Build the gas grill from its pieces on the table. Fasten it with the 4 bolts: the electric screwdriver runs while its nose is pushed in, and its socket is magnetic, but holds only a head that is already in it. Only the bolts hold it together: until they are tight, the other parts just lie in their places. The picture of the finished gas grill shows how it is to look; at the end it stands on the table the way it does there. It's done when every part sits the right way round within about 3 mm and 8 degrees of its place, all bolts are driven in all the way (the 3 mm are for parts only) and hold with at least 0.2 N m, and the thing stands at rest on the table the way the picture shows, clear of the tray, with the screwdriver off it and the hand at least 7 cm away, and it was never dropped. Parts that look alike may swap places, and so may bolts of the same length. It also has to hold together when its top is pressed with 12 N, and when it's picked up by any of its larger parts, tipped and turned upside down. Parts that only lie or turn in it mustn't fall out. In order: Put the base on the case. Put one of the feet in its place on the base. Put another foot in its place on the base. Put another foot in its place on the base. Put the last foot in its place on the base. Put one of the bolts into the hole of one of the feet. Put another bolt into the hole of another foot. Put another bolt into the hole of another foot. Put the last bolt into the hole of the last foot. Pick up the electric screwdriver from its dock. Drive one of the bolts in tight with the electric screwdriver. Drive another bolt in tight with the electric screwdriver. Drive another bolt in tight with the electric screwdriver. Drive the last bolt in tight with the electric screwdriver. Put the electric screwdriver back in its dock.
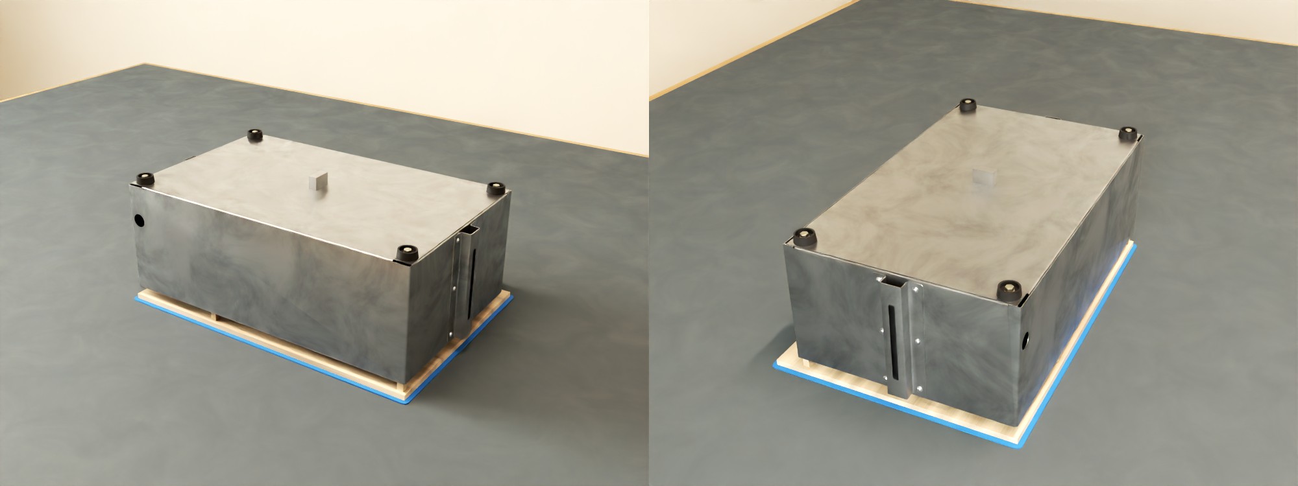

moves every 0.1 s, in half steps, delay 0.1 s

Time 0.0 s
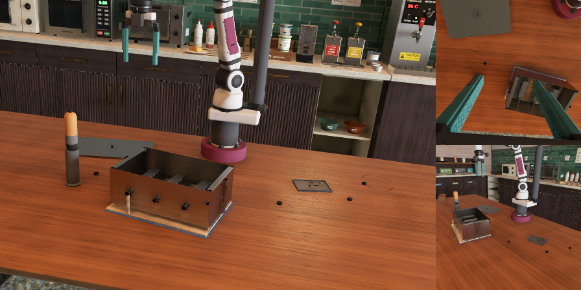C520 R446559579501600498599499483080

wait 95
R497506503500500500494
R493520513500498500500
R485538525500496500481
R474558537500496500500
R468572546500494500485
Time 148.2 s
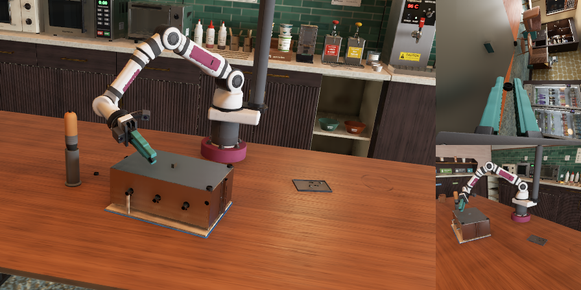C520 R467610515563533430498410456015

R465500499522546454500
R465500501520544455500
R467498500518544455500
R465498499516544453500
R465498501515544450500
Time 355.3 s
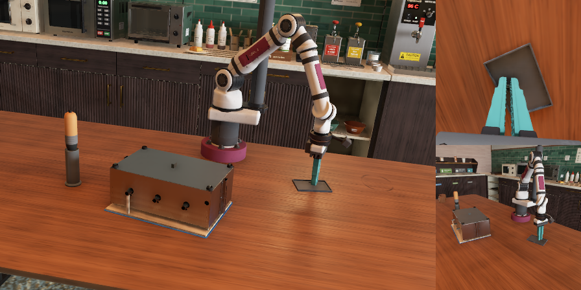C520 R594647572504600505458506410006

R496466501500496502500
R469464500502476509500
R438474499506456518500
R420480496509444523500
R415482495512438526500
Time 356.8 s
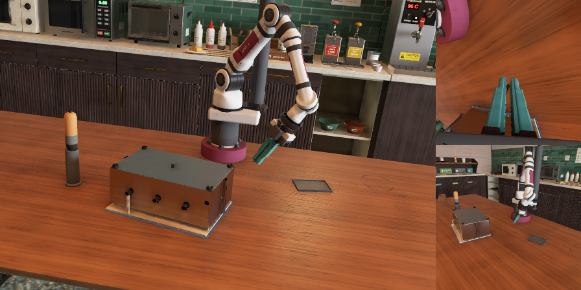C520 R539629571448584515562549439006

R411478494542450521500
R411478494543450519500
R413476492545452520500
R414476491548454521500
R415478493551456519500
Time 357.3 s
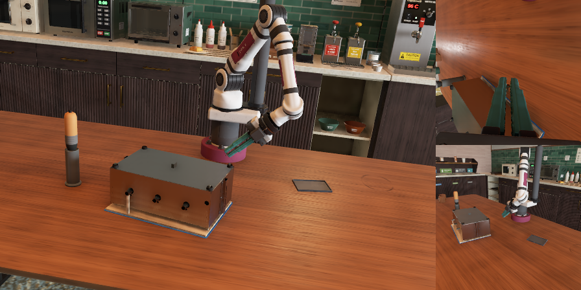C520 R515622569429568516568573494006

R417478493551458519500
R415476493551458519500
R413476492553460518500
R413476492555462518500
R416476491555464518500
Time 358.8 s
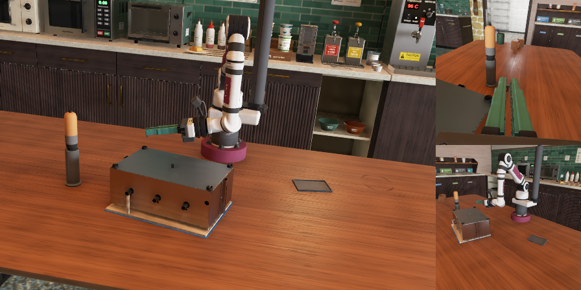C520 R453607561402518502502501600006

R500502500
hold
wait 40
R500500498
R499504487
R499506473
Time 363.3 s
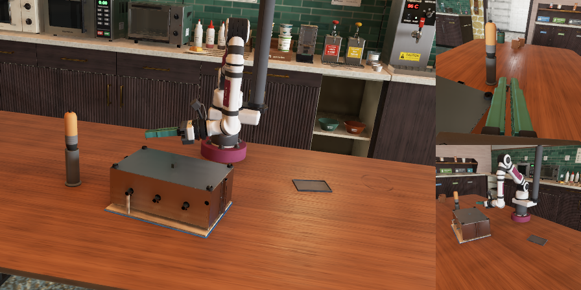C520 R453608561402518501501500600006

R499508465500498500500
R499508463
R499508473
R499510487
R501508496
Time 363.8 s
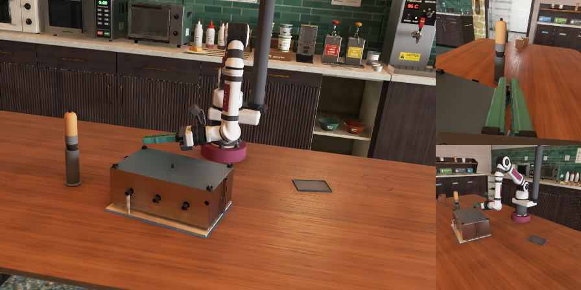C520 R452610553402518501501500600006

hold
hold
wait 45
R500500500502500500500
R500502500506500500500
hold
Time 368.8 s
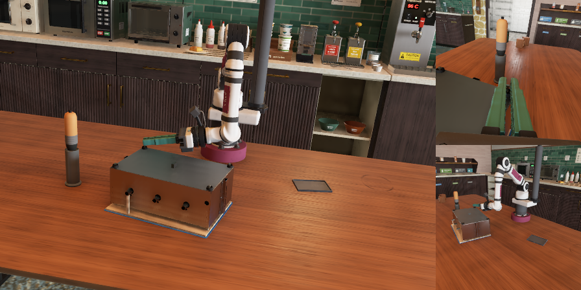C520 R452611553402518501501499600006

R500502500502500499500
R500502500
R500502500
R500502500
R500502500
R500502500
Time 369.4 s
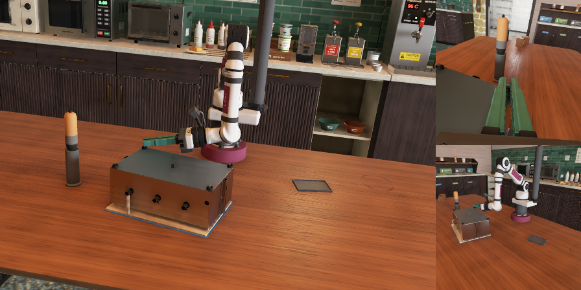C520 R452612553402519501501497600006

hold
R500502500
hold
R500502500
hold
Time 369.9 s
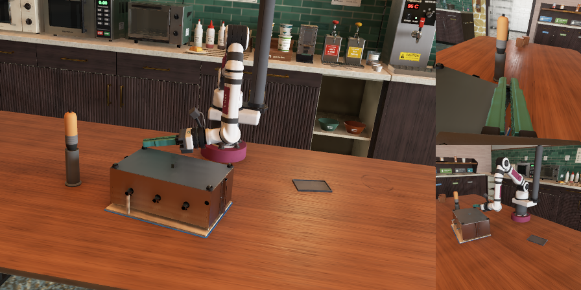C520 R452612553402519501501497600006

hold
R500502500
hold
hold
R500502500
hold
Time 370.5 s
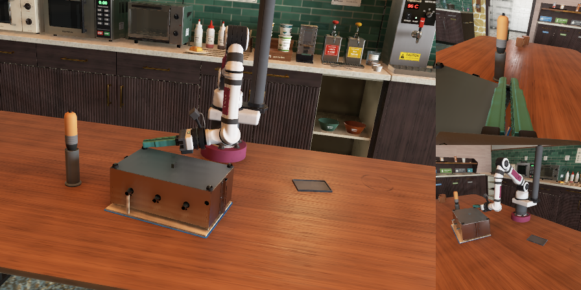C520 R452613553402519501501497600006

hold
hold
R500502500
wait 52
R500502500500500500516
hold
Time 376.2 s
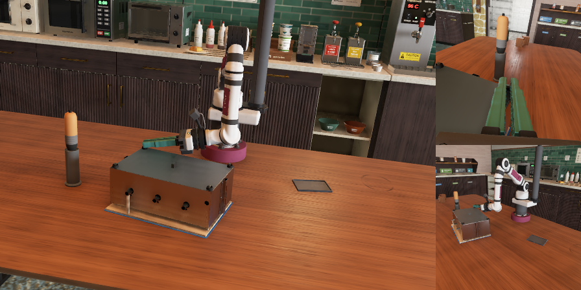C520 R452613553402518501501497600006

hold
R500502500500500498500
hold
hold
hold
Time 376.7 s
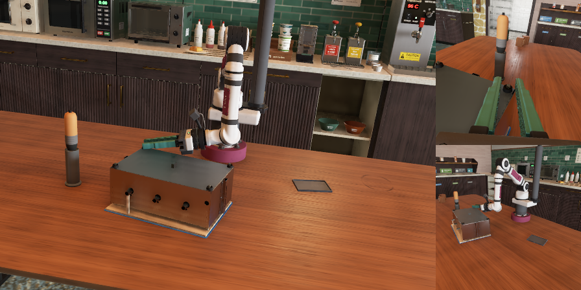C520 R452613553402519501501497600022

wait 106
R500494500
R500478500
R486464497499500496516
R461458492499500487500
R437458486501500482535
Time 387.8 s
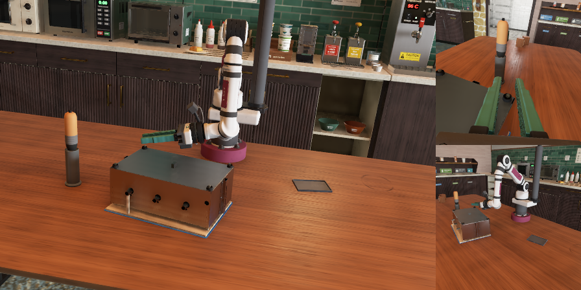C520 R450608552402522501501498600022

R426460483499500479500
R421464480498500477523
R418466481498500477500
R422466482498500477500
R428466484500500477500
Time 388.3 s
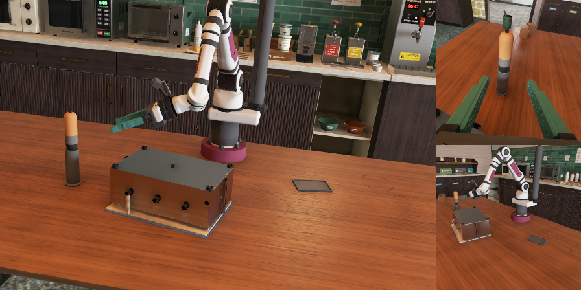C520 R429598548409542502501498600062

R439470487499498481500
R455478491497498487500
R473486493498498493500
R488496497
hold
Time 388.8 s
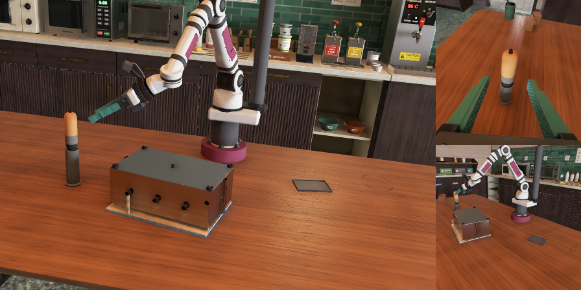C520 R417593545416554501500499600062

hold
hold
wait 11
R500500500500500500497
R492506500500500500507
R477516500500500498490
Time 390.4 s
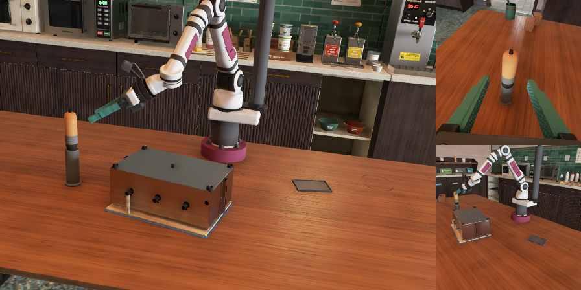C520 R417593545415553500500499600062

R465524501
R456530503500500500500
R452532502
R454530501500500500493
R458526502
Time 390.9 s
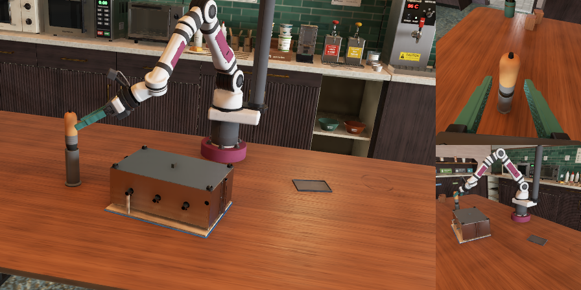C520 R405601546416554502501499600050

R465522501
R471520501
R475516500
R482510499
R492504500500500500503
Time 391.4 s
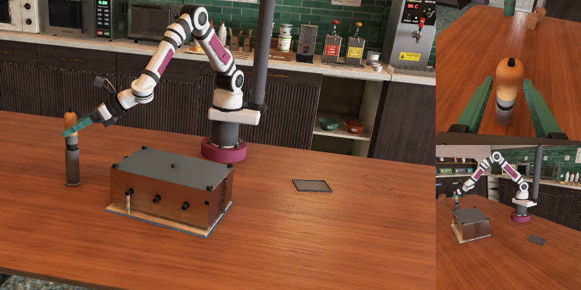C520 R397605546416554502501499600050

hold
hold
R500500500500500500472
hold
hold
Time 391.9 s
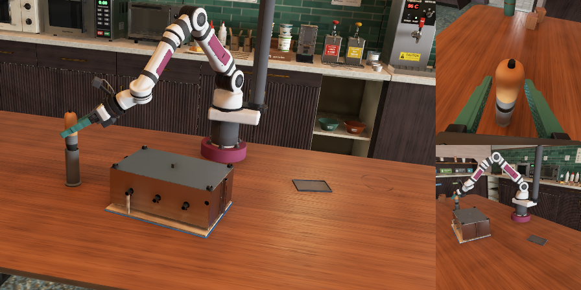C520 R397606546416554502501499600046

hold
hold
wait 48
R500488502
R500470502
R500444500
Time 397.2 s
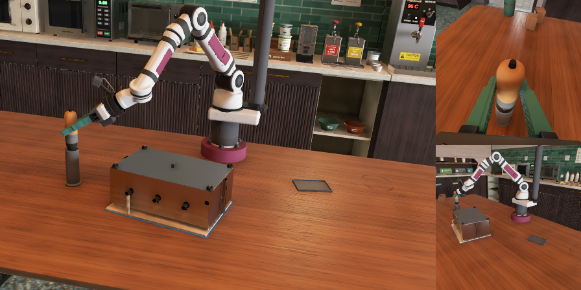C520 R397604546416554502501499600035

R499424496500500502500
R499414496
R499410498
R506408500500502502500
R516410502500506502500
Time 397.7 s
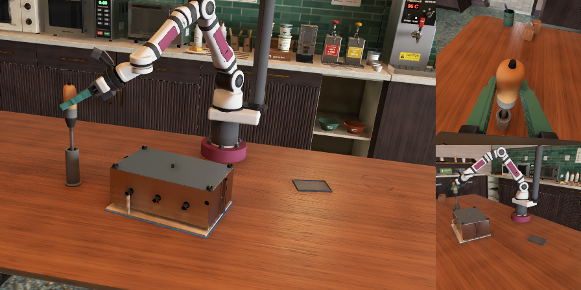C520 R397584546416554502501499600035

R545434509500516502500
R578466518500526502500
R596484520502532500500
R602490520502536500500
R603494518500536500500
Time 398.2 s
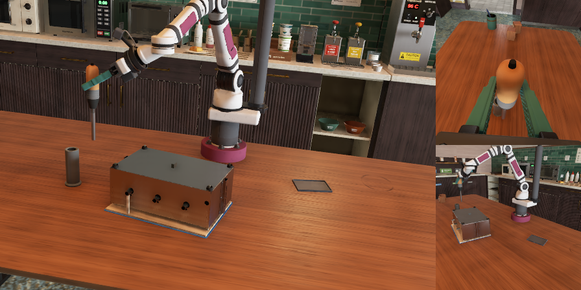C520 R415571550418554518521498598035

R602496520500536500500
R598496519500534500500
R591496517500532500500
R567506511500522500500
R538518505502512500500
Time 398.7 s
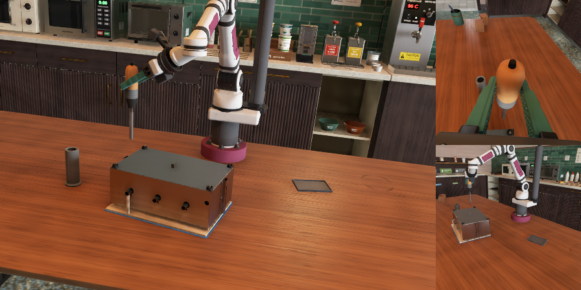C520 R441570555427555540548499588035

R518516502
hold
hold
hold
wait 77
R504500499
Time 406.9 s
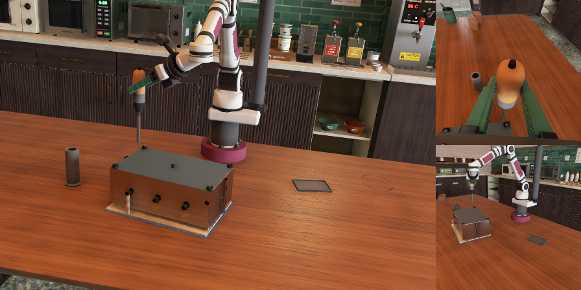C520 R445573555428554543551498586035

R514500501
R520500501
R520502501
R516506500
R508506500
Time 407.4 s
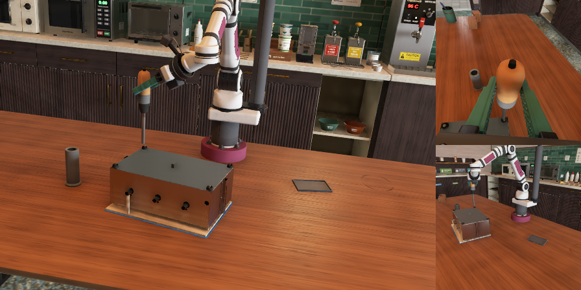C520 R449574556428554543551498586035

R504506501
hold
R500502500
R500502500
R502502499
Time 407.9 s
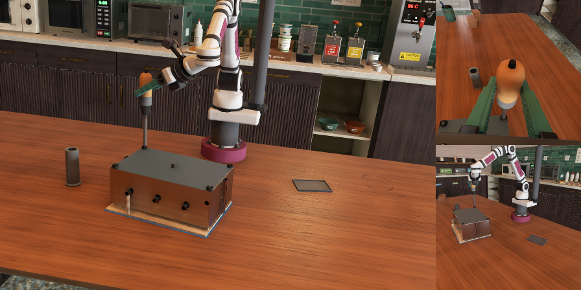C520 R449575556428554543551498586035

R503502497
R503502497
R503500497
hold
R502498500498500500500
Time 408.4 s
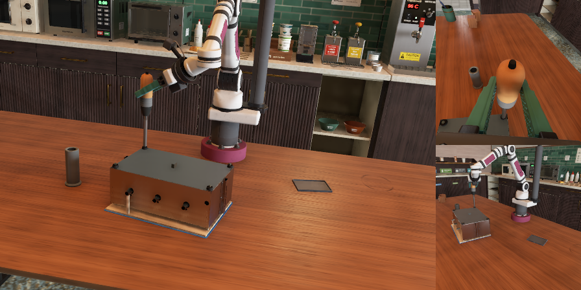C520 R450575555428554544551498586035

R501498502
R501498504
R501498504
R501498504
R499498504
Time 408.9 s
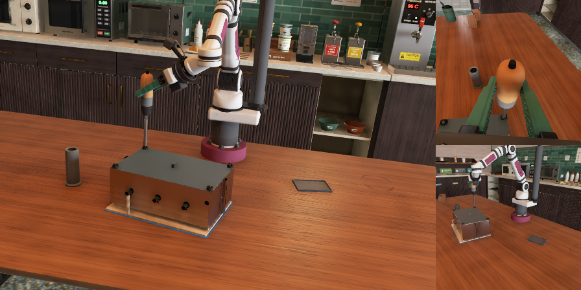C520 R450575556428554543551499586035

R498500501
R496500499
R497498497
R497498497
R499498498
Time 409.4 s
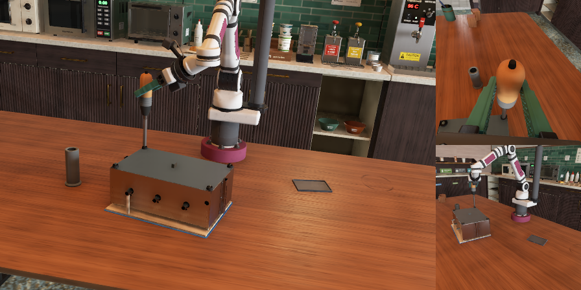C520 R449575556428555543551498586035

R499498498
hold
R500500500
R502500500500500502500
R502500500
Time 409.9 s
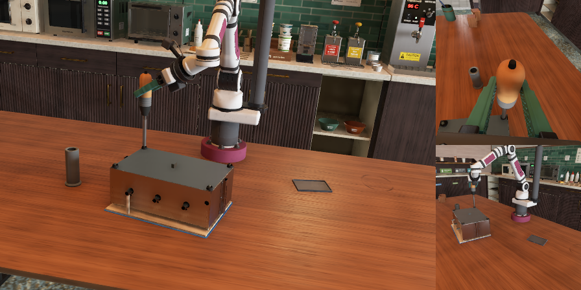C520 R449575556428555543551498586035

hold
hold
hold
hold
hold
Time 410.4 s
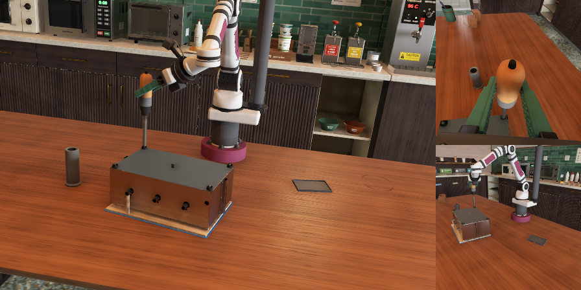C520 R449575556428554543551499586035

hold
R500504500
R500506500
hold
R500504500
R500506500
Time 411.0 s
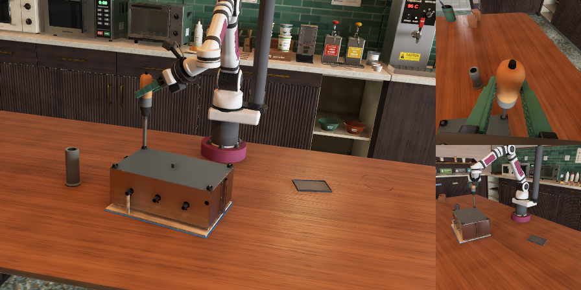C520 R450576556428554543551498586035

hold
hold
hold
hold
hold
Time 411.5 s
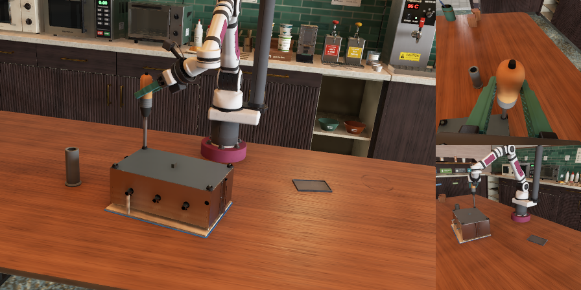C520 R450576555428554543551498586035

R498506501
hold
hold
hold
hold
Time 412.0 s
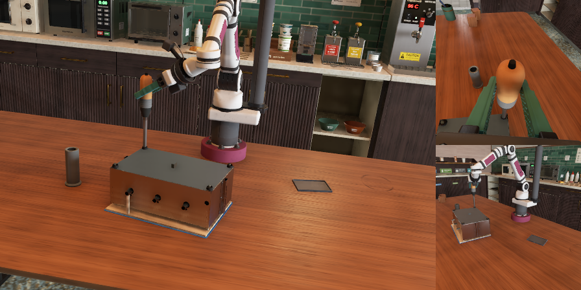C520 R450577556428555543551498586035

R500504500
hold
hold
R498506501
hold
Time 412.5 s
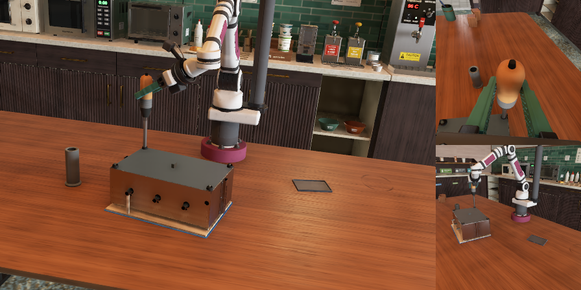C520 R450577555428554543551498586035

hold
hold
hold
hold
hold
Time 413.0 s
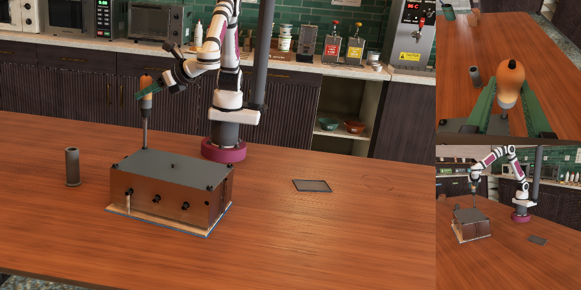C520 R450577556428555543551498586035

R500504500
R500506500
hold
R498504501
hold
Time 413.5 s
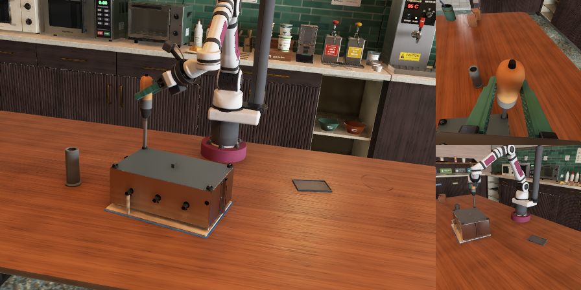C520 R450577555428554543551498586035

hold
hold
R500506500
hold
hold
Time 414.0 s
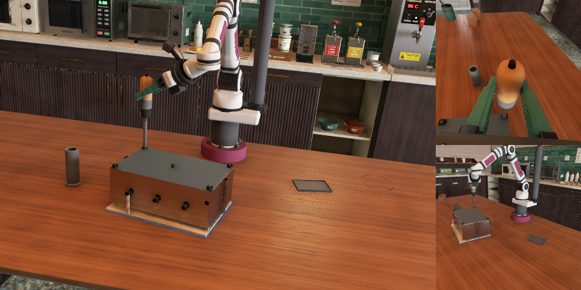C520 R450577555428554543551499586035

hold
hold
hold
hold
R498506501
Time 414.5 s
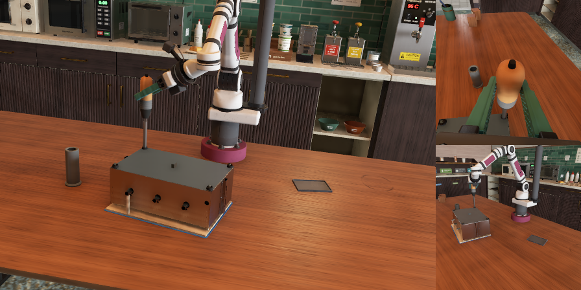C520 R450578555428554543550498586035

hold
hold
hold
hold
hold
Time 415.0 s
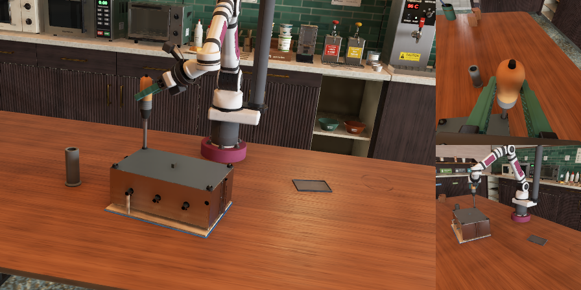C520 R450578556428554543551499586035

hold
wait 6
R500498500
R500488500
R498476500
R498462500
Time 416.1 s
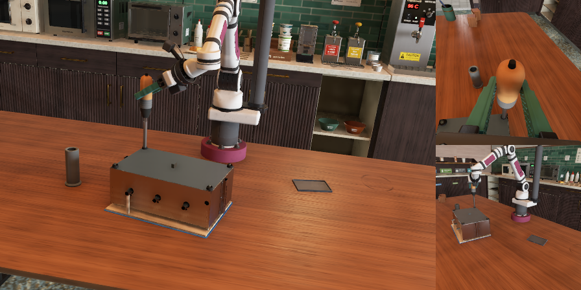C520 R450577556428554543551499586035

R488464481500488502500
R473476452500470502500
R464486431500458500500
R460494422500452500500
R461496418500448500500
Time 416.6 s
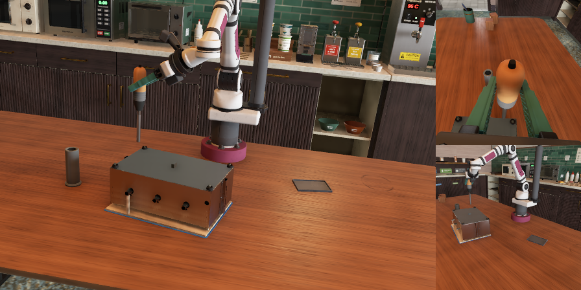C520 R444570547422554530535499594035

R463496418500448500500
R464496421498450500500
R468496424498454501500
R476504440498466501500
R487518462500482500500
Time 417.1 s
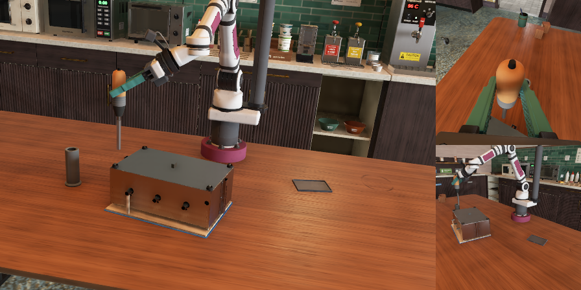C520 R434569525416554493492499600035

R495518480500492500500
hold
R500500498
hold
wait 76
R503500495
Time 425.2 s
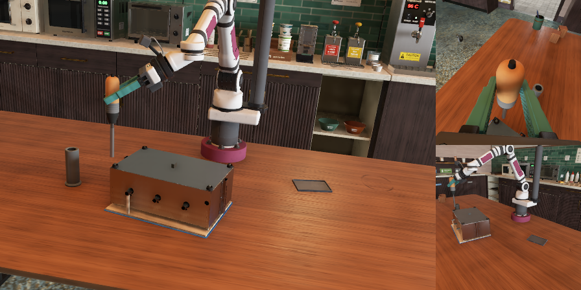C520 R432572520417554486483499599035

R510504486
R515506481
R515506483
R509506488
R506508493
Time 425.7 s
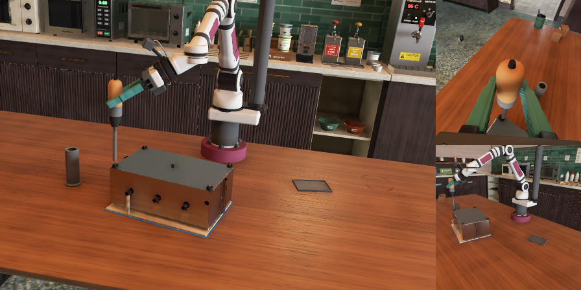C520 R435574516417554486483499599035

R503508497
hold
R498500500
hold
R498502500
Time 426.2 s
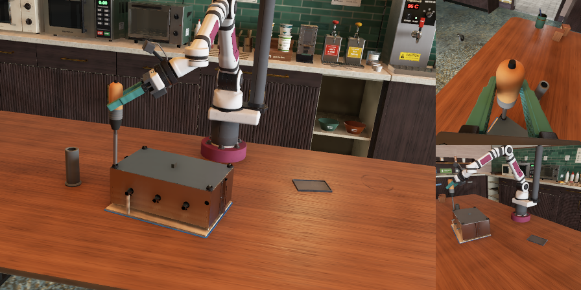C520 R435575515417554486483499599035

hold
R498500500
R497500497
R497500495
R499500496500500500500
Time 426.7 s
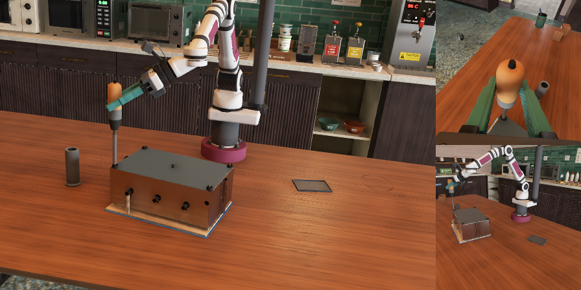C520 R435575515417554486483499599035

R501500496
R503500497
R505500497
R504502499
R504502501
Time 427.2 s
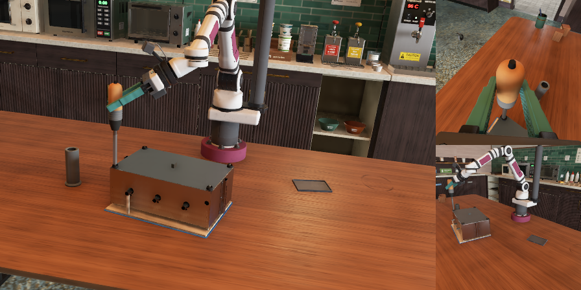C520 R435575514417554487483498599035

R501500502
R499500504
R499500504
R499500504
R499498504
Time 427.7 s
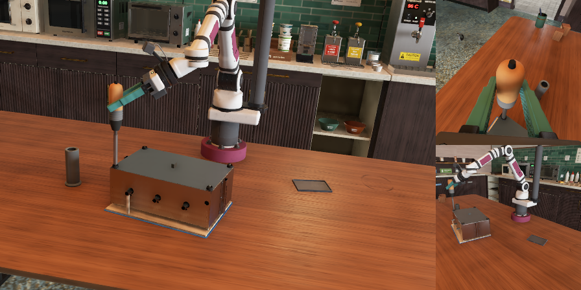C520 R435576515417554486483499599035

hold
hold
hold
R502498499
hold
